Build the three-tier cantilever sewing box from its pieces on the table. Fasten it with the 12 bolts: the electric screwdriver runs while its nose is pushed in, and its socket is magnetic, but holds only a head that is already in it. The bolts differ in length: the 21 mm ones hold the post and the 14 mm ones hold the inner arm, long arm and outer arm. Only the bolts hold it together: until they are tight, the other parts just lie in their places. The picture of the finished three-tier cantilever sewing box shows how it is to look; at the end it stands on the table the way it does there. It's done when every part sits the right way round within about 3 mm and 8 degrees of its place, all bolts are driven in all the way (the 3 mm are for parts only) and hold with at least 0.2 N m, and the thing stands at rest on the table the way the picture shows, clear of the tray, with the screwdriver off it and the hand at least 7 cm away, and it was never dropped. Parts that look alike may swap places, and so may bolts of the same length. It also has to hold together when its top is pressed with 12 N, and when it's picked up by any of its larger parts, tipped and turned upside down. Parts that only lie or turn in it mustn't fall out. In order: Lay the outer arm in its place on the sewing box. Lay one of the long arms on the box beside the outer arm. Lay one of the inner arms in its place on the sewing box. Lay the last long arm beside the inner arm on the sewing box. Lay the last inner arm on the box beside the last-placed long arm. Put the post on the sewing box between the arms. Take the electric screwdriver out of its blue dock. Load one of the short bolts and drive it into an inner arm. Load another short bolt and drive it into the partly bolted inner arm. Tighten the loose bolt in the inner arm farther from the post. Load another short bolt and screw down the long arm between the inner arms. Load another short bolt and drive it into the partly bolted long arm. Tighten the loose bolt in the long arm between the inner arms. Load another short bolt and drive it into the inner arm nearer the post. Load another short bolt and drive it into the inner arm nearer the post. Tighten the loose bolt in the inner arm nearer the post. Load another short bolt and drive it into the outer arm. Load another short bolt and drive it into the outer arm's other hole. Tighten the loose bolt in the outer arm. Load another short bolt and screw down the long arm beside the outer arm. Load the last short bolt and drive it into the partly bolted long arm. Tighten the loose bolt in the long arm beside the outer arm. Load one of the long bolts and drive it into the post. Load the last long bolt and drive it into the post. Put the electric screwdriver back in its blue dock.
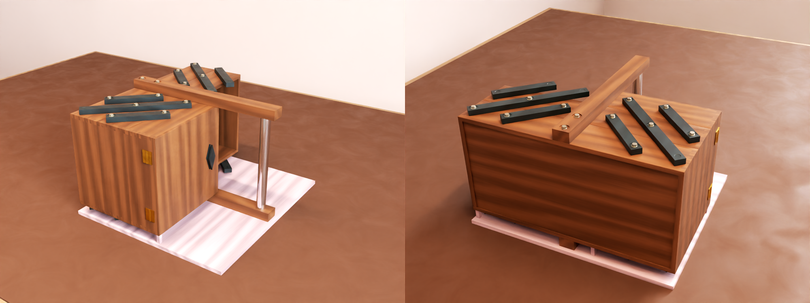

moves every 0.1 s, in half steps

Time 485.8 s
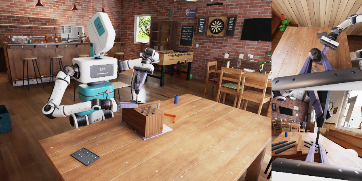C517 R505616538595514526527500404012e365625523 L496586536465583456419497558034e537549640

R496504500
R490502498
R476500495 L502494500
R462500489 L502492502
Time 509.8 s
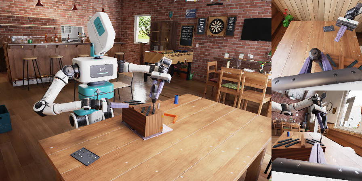C517 R490616534595515526526501403002e351622525 L525600535465582455419497558034e540573635

hold
hold
hold
hold
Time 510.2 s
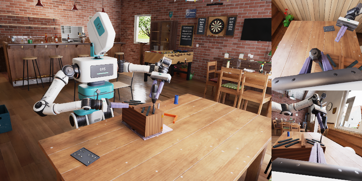C517 R490616534595515526526501403002e351622525 L525600535465582455419497558034e540573636

hold
hold
hold
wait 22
R504500500
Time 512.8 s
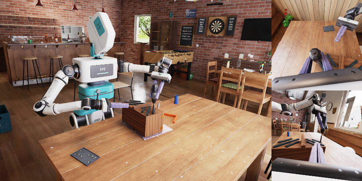C517 R490616534595515526526501403002e351622525 L525600535465582455419497558034e540573635

R510502500 L500504500
R520504503 L498498500
R528504507 L498490498
R536502509 L498478498
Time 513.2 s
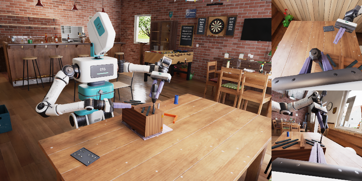C517 R495616535595515526526501403002e355623524 L525599535465583456419497558034e540573635

R540502511 L498458500
R538502513 L496438502
R532502511 L496436502
R526502507 L490438502
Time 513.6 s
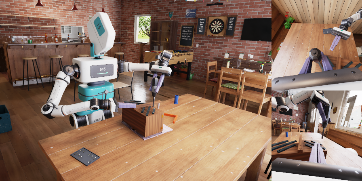C517 R503617537595515526526501403002e363625524 L524587535465582455419497558034e539567633

R516502504 L476446501
R508500502 L458458503
L436474506
L422488506
